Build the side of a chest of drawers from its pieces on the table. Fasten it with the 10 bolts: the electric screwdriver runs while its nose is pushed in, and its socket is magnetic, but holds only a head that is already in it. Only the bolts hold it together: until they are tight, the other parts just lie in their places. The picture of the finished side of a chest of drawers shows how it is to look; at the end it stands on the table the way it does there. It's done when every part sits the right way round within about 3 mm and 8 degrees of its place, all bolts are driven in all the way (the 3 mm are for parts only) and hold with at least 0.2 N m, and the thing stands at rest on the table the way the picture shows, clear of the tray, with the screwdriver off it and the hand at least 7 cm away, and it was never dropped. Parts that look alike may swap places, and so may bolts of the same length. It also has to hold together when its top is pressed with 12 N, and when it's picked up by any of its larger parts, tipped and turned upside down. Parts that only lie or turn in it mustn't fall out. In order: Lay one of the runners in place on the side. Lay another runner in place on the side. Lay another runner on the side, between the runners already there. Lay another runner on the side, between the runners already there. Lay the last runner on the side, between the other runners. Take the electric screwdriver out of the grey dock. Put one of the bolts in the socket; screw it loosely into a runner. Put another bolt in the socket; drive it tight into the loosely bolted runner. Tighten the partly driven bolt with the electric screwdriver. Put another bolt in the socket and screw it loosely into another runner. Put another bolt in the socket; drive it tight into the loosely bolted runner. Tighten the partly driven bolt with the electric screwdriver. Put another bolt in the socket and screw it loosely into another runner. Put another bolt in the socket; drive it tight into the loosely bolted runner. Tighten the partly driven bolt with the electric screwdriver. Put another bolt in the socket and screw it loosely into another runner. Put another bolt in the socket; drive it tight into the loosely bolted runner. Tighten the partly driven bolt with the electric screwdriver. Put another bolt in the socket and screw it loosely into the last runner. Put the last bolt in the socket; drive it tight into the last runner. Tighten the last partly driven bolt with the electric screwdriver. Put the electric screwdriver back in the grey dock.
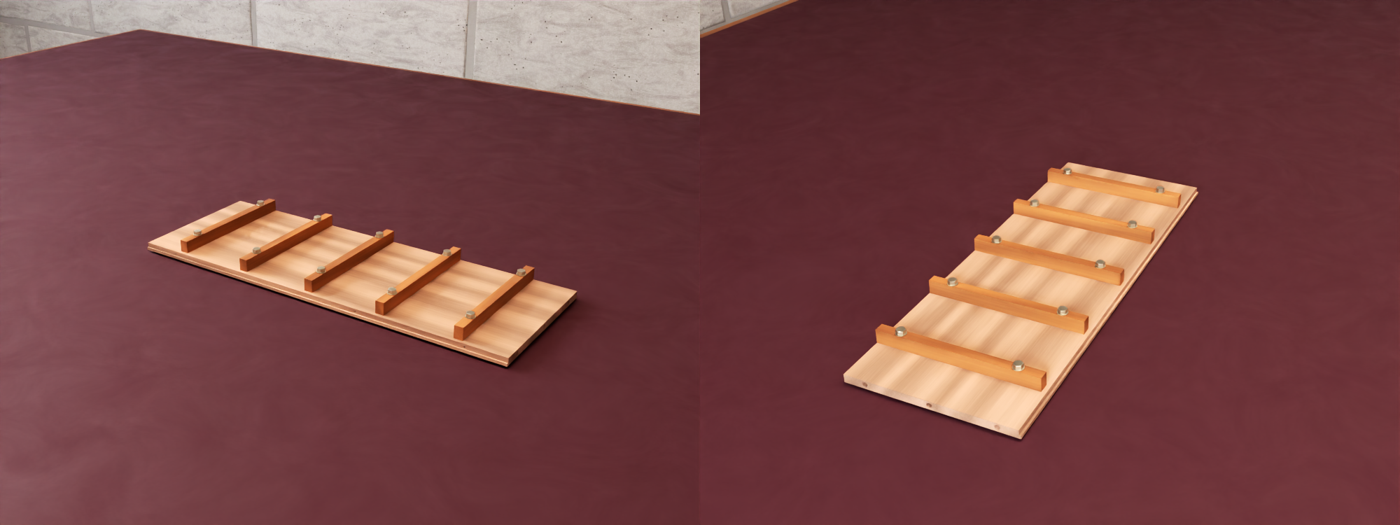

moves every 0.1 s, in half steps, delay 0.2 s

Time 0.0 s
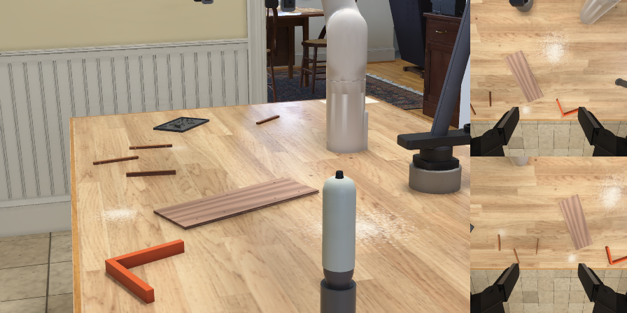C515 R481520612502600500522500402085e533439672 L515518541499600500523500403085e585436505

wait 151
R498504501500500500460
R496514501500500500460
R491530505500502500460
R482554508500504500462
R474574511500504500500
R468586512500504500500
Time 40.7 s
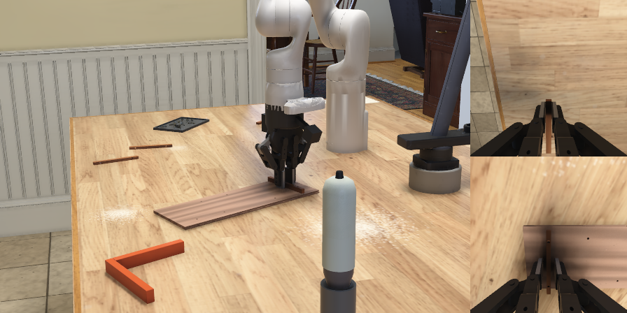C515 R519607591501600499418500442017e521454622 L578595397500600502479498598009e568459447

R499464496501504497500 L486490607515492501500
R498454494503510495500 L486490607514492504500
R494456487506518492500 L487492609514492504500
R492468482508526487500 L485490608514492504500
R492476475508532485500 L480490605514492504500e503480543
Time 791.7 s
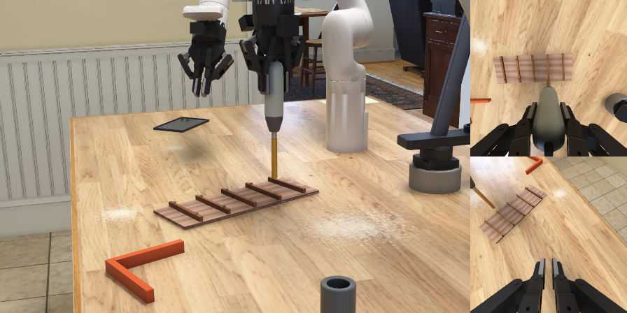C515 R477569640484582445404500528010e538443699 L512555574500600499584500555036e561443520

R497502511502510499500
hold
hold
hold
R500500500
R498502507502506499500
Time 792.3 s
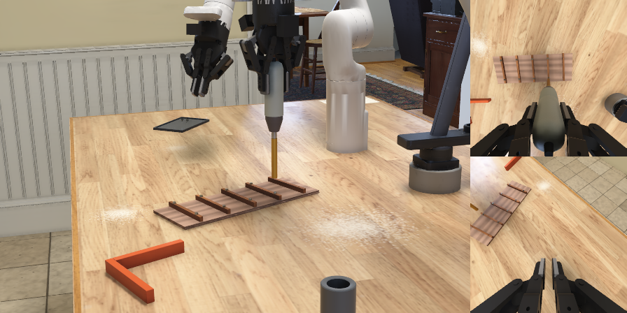C515 R476570646476584452411500545010e543441695 L512555574500600499584500555036e561443520

R495508525504520499500
R494512540506530498500
R494512546507536496500
R493512544506538494500
R491512545506538494500
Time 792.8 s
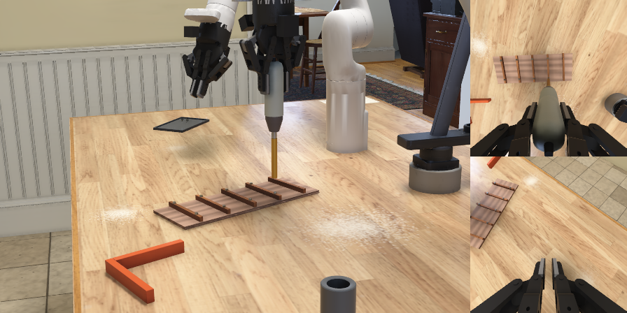C515 R475572652470586459419500559010e545440693 L512555574500600499584500555036e561443520

R494512546507536496500
R494512546507536496500
R493512544504536494500
R493512544504536492500
R493512544506536492500
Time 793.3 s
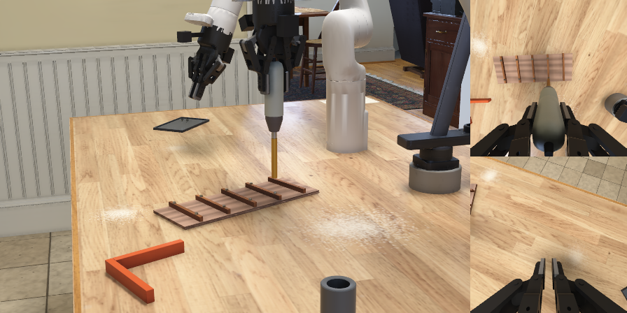C515 R473575664463589475444500583010e546438686 L512555574500600499584500555036e561443520

R495510542504536494500
R495510542504534494500
R495512544504534492500
R493512544504536492500
R495514544501536491500
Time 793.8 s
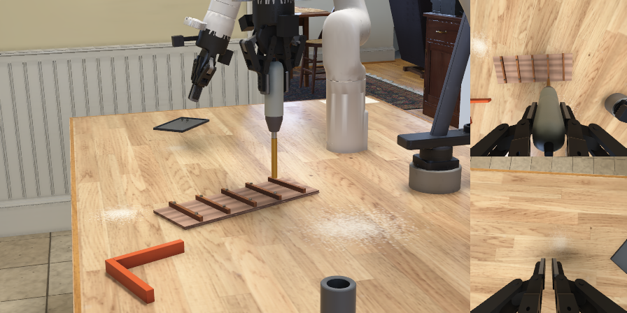C515 R471578676463592490474501597010e543438681 L512555574500600499584500555036e561443520

R493514544501536491500
R494514546501536491500
R495512544501536491500
R496512546501536491500
R496514546499536492500
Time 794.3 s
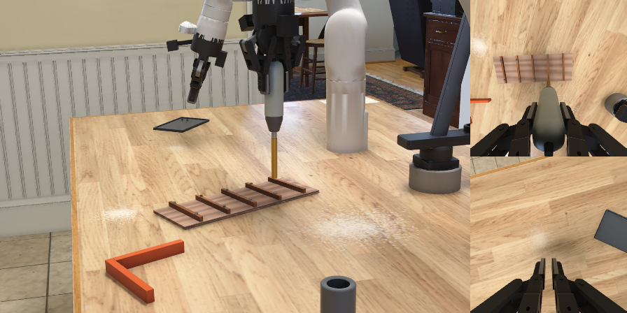C515 R470582688469595502508501600010e535439676 L512555574500600499584500555036e561443520

R493514544500538494500
R493514542499538492500
R495514544498536492500
R495514544498536492500
R493514544496536493500e453520492
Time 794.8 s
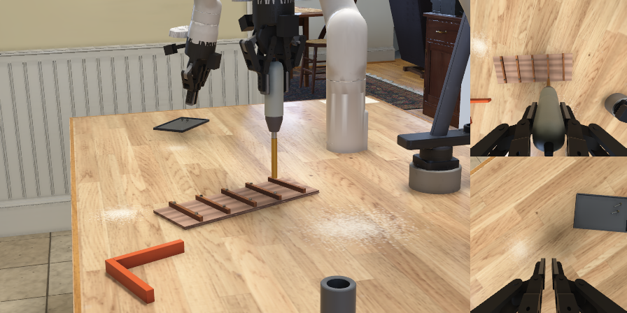C515 R468585698477597509539500592010e525442672 L512555574500600499584500555036e561443520

R491514543496536493500
R493514544496536493500
R495512542496536495500
R494512546496538495500
R495514544494536496500
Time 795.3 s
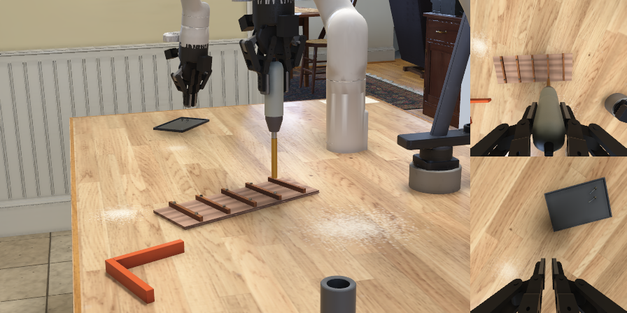C515 R466589711488599511570500571010e513447672 L512555574500600499584500555036e561443520

R495514544492536496500
R495512544492536496500
R493512542492536496500
R493514544492538496500
R495514542493536498500
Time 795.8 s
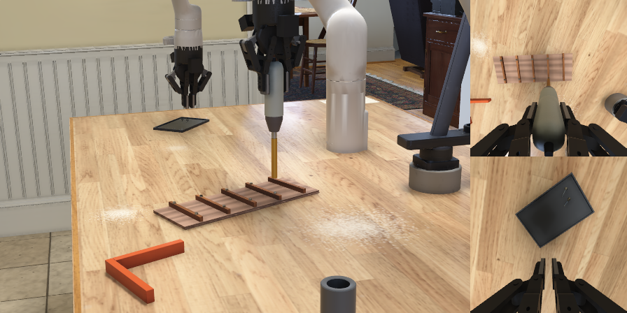C515 R464592723496600508590500543010e502454676 L512555574500600499584500555036e561443520

R495514542493534498500
R493518549493530498500
R492524553496524499500
R492528553498516501500
R493528549498508501500
